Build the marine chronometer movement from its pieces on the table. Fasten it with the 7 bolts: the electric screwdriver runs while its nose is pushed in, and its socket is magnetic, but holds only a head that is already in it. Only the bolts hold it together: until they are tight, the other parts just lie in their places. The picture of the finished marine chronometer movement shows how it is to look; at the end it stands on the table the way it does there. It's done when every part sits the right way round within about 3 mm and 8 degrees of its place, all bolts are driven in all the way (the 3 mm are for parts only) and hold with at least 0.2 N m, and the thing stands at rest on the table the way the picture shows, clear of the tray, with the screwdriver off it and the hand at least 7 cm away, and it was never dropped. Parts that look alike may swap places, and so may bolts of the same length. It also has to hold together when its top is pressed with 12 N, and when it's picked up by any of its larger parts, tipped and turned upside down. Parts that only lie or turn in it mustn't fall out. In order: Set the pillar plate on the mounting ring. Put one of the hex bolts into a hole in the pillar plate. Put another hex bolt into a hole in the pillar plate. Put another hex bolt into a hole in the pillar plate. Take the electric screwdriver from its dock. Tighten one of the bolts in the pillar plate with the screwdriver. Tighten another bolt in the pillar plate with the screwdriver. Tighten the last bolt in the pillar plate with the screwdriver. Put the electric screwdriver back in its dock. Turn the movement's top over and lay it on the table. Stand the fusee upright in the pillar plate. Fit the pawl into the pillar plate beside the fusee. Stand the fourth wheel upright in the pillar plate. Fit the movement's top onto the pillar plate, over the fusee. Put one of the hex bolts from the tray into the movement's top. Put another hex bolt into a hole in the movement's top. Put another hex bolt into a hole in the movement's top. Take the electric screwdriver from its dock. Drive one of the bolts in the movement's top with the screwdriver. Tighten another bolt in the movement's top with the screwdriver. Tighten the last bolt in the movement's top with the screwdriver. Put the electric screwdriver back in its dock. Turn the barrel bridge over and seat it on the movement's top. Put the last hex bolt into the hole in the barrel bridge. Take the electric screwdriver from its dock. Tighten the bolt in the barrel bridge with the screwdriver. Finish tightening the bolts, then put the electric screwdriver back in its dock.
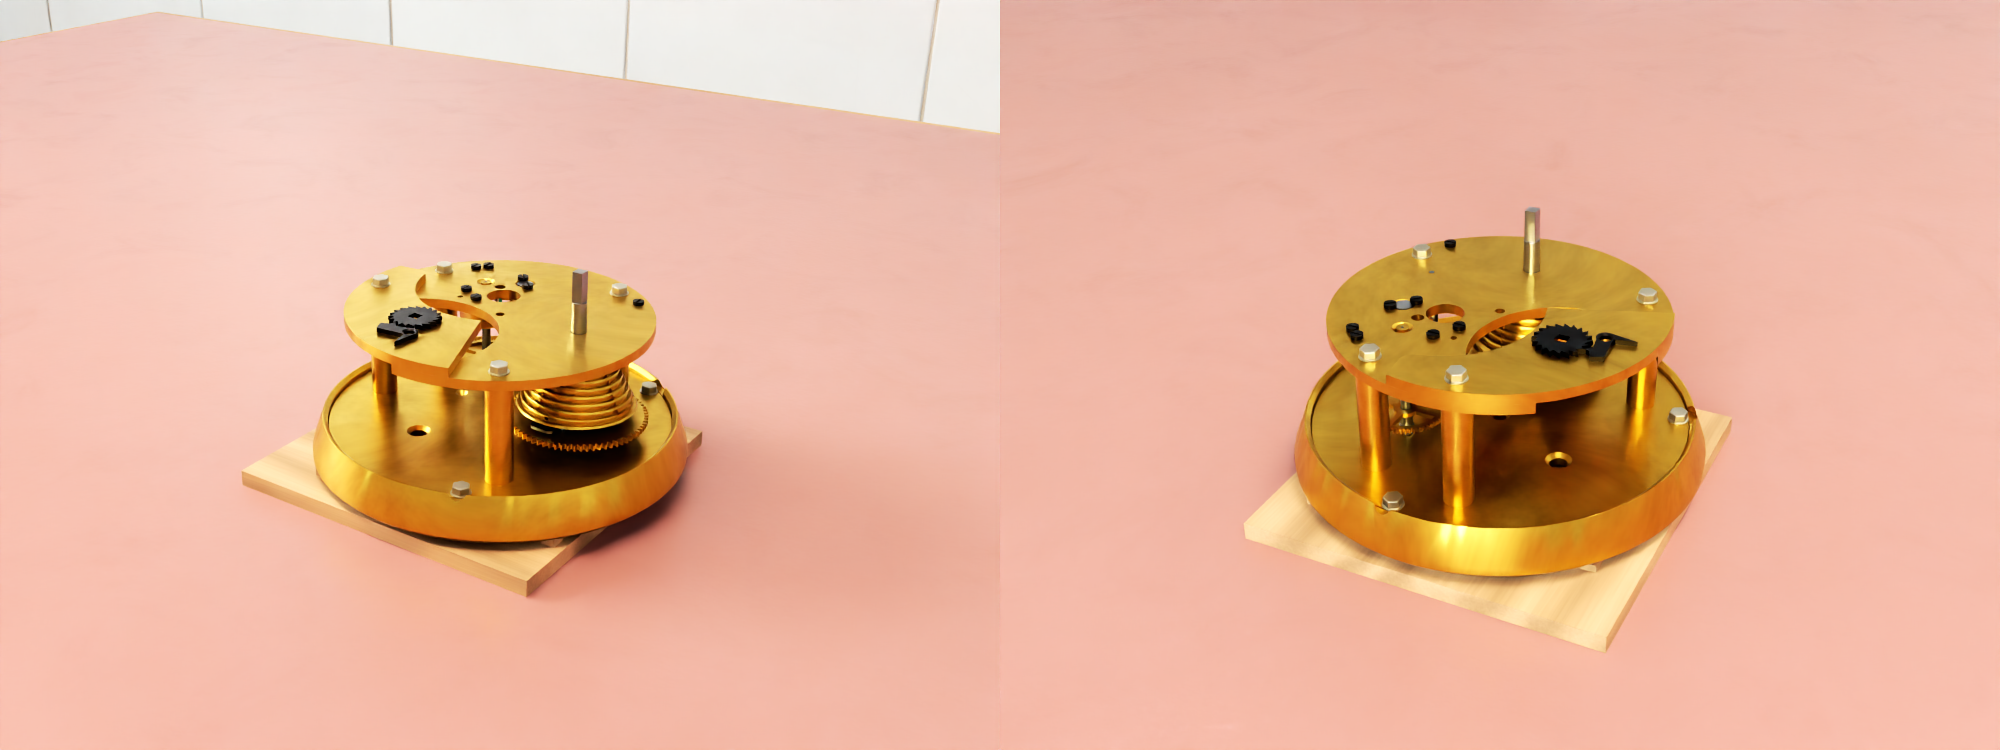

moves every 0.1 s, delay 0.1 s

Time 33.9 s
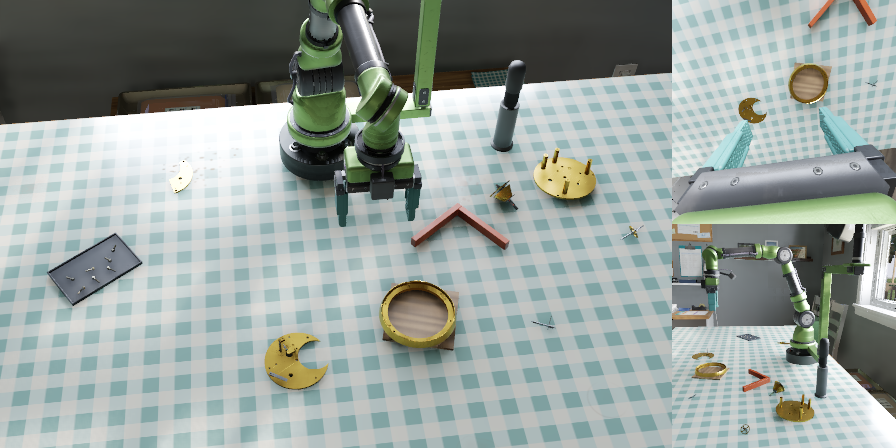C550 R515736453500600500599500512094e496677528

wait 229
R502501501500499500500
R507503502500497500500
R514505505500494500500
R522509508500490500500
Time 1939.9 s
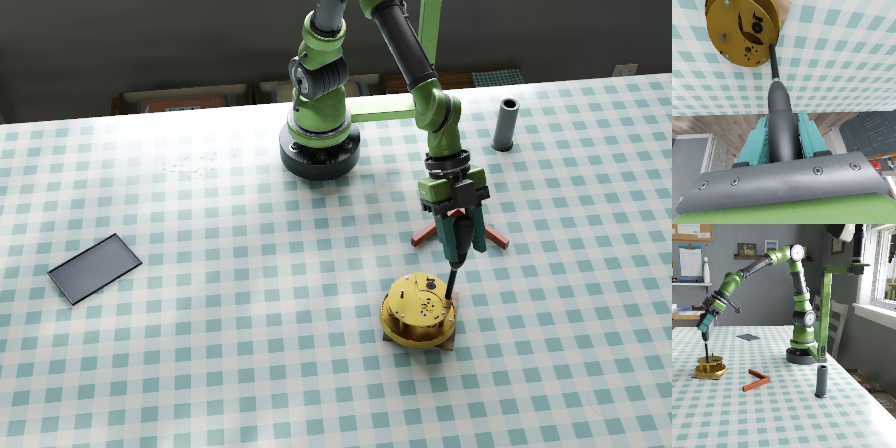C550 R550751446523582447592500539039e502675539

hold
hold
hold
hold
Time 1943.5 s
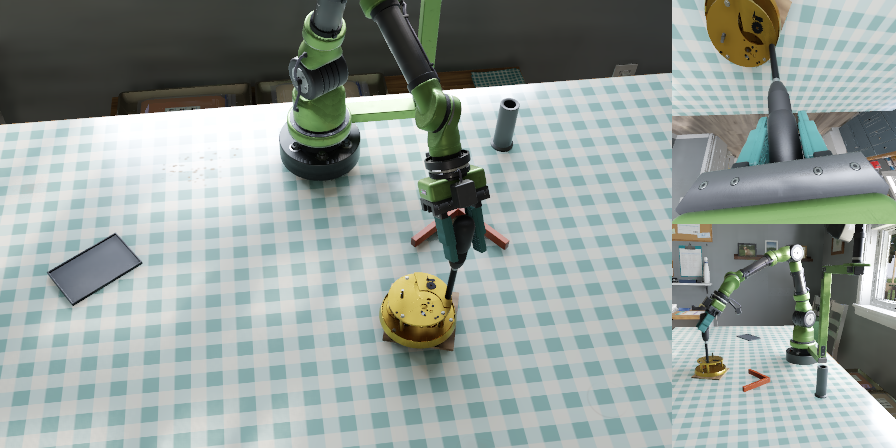C550 R550751446523582447592500539039e502675539

hold
hold
R500501500
R499497500
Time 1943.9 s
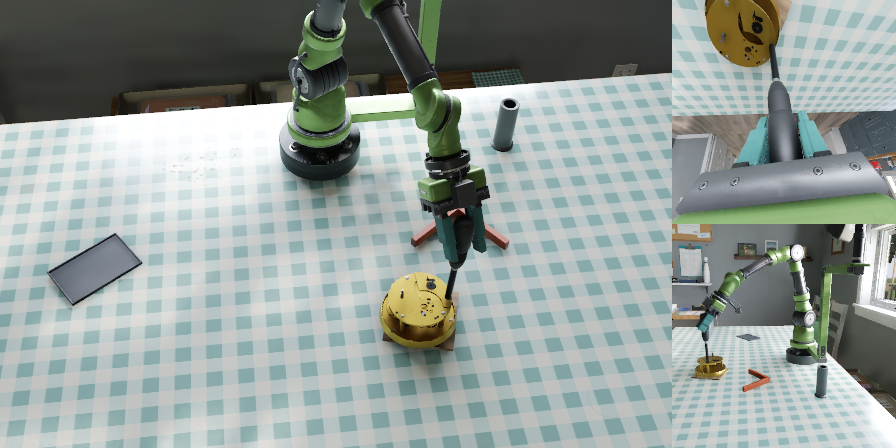C550 R550751446523582447592500539039e502675539

R499493500
R498490497
R496488490
R495493485
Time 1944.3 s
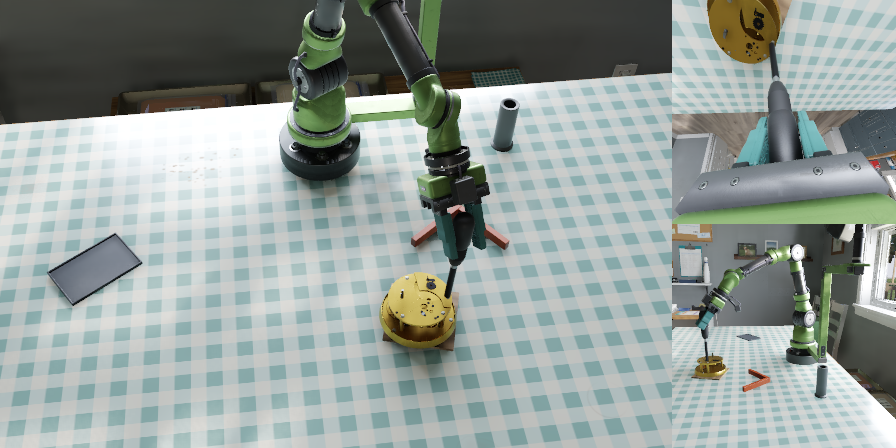C550 R550748445523582447592500539039e501674540

R495499483
R496503486
R497507492
R500508497
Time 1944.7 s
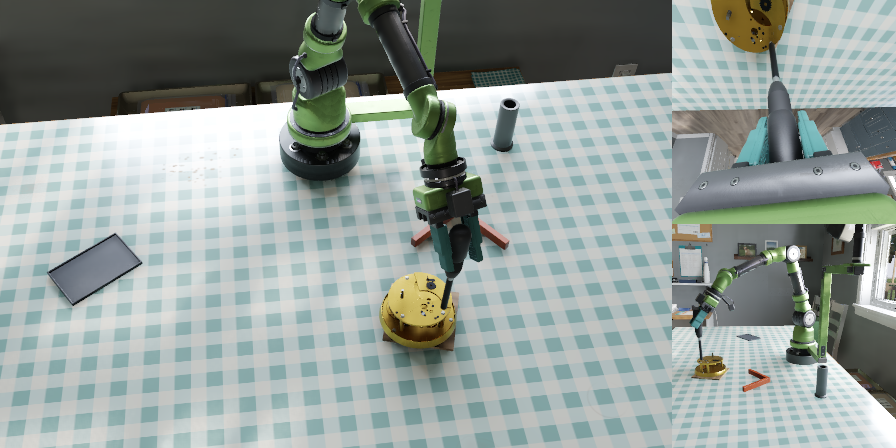C550 R548749438523582447592500539039e503676535

R500507500
R500504501
R500502500
R501503500
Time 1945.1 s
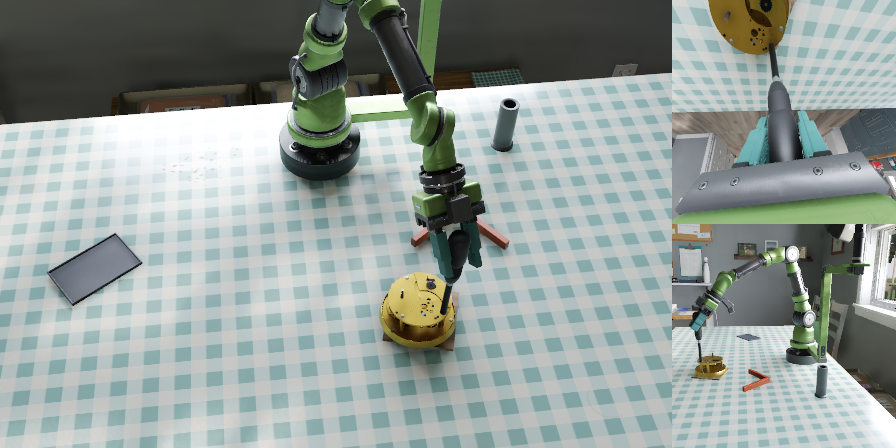C550 R548751438523582447592500539039e503676534

R501504500
R500505500
R500506500
R500506500
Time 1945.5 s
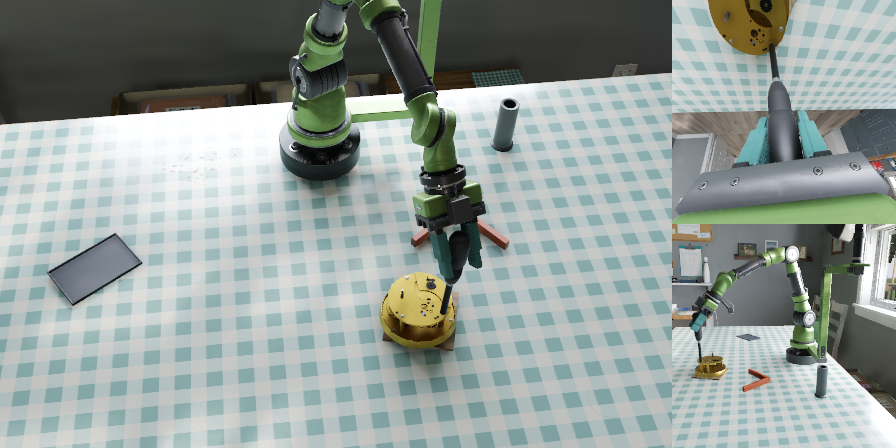C550 R548752438523582447592500539039e503676534

R500506500
hold
R500505500
hold
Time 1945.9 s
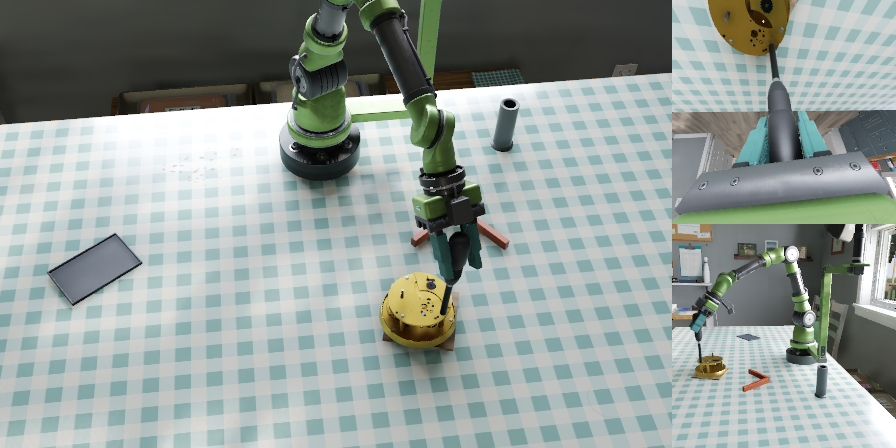C550 R548752438523582447592500540039e503676534

hold
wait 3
R500503500
R500502500
R500501500
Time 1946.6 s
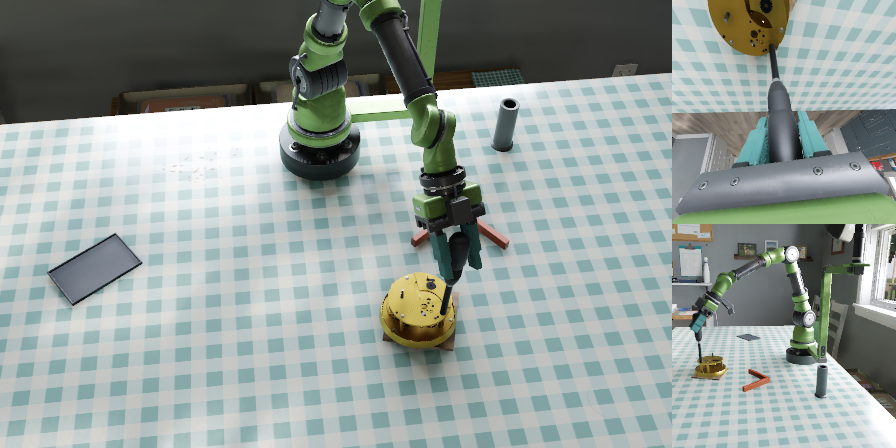C550 R548752438523582447592500540039e503676534

R500500500
R500500500
hold
hold
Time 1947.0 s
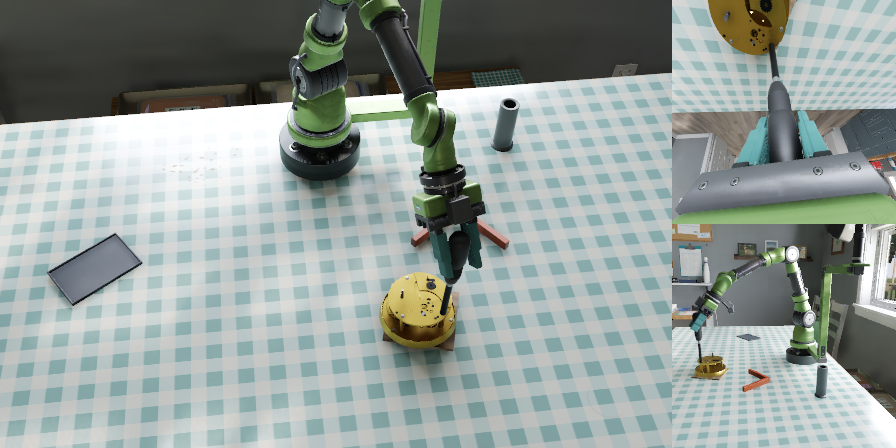C550 R548752438523582447592500539039e503676534

hold
R501503500
R501504500
R501505500
R500505500
hold
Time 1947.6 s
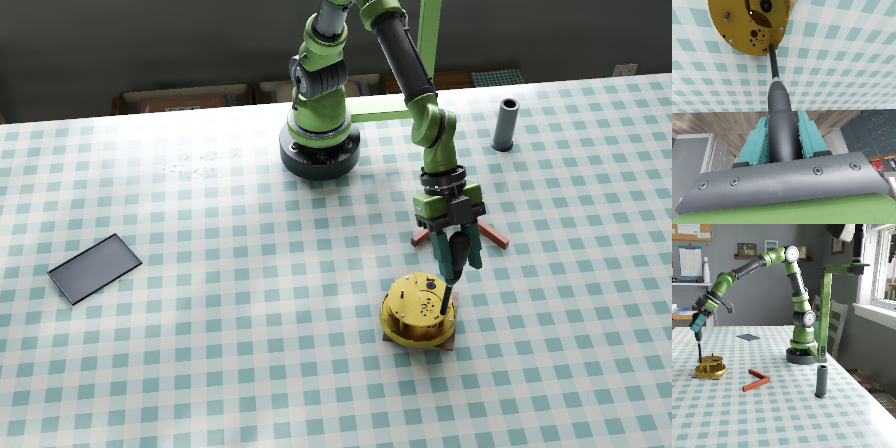C550 R548752438522582447592500539039e503676534

R500505500
hold
hold
hold
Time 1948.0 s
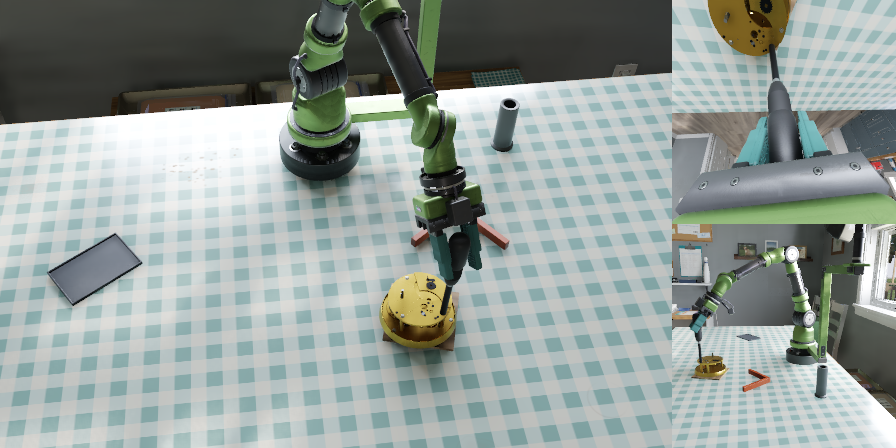C550 R548752438522582447592500539039e503676534

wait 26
R500504501
R500501500
R501498500
R501495500
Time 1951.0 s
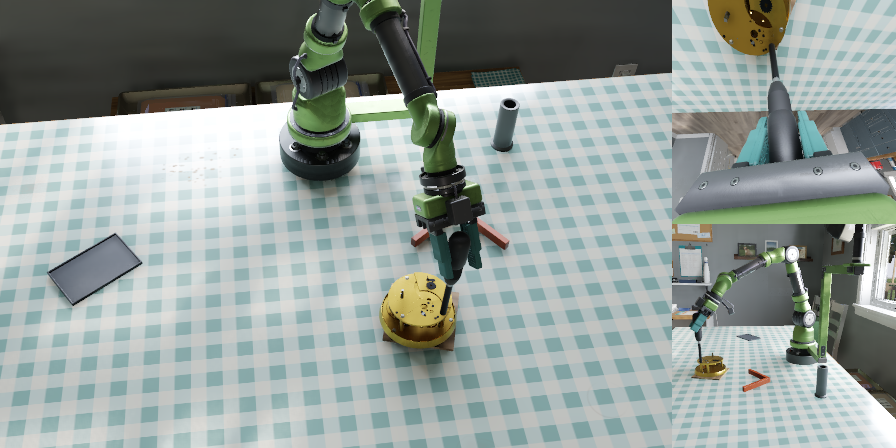C550 R548752438522582447592500539039e503676534

R501491500
R503487504
R504488510
R505495515
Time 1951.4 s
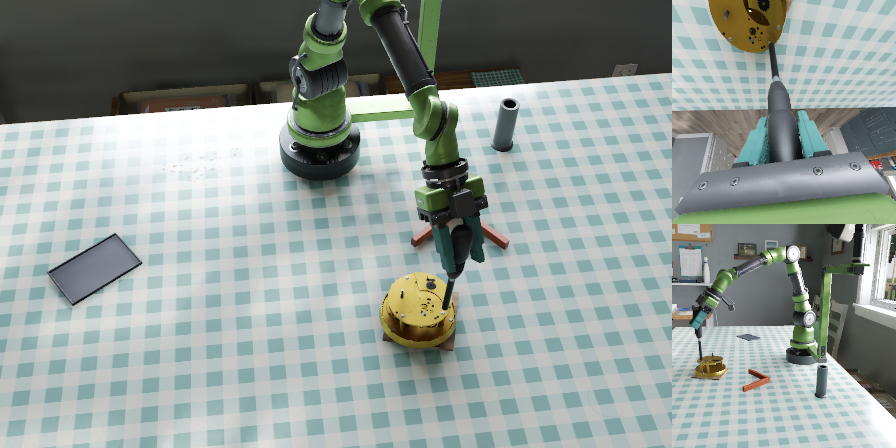C550 R549748440523582447592500539039e502675536

R505500517
R504504513
R502505507
R501505503
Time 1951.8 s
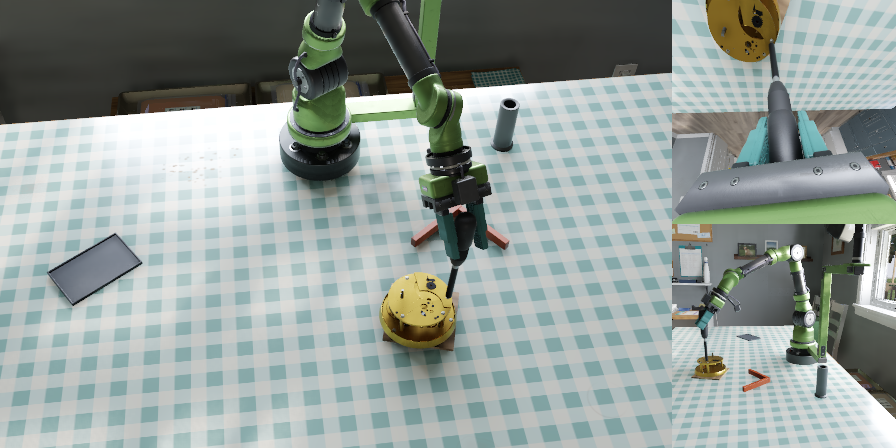C550 R551749446523582447592500539039e501674540

R500504501
R500504500
R499503500
R499504500
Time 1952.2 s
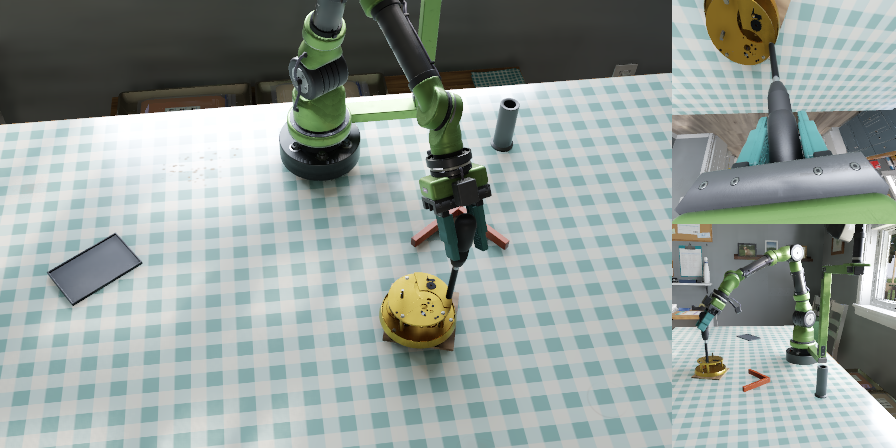C550 R551750446523582447592500539039e502675539

R499505500
R500506500
R500507501
hold
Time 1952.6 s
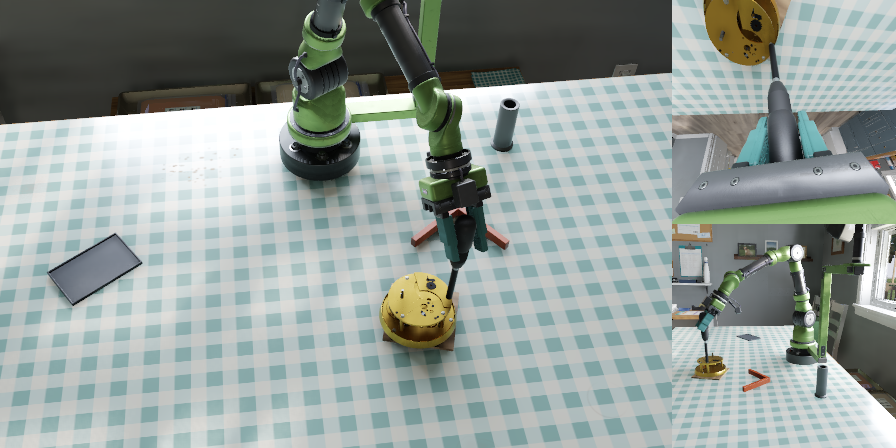C550 R551751446523582447592500539039e502675539

R500506501
hold
hold
hold
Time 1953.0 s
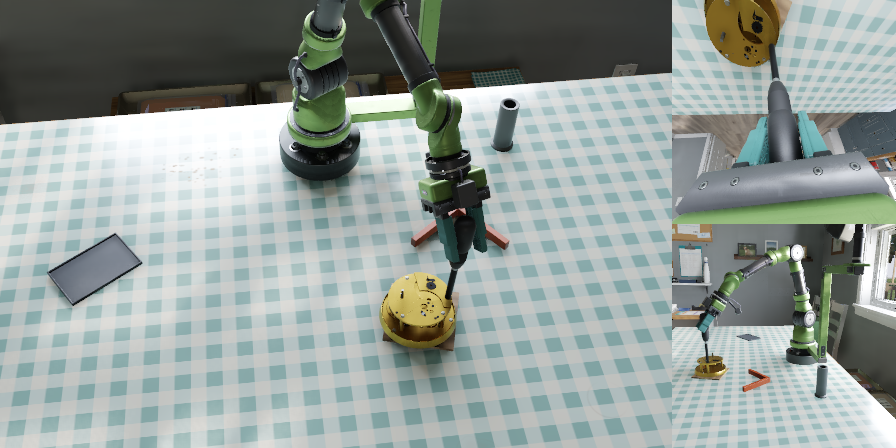C550 R551751446523582447592500540039e502675539

hold
hold
hold
R500503500
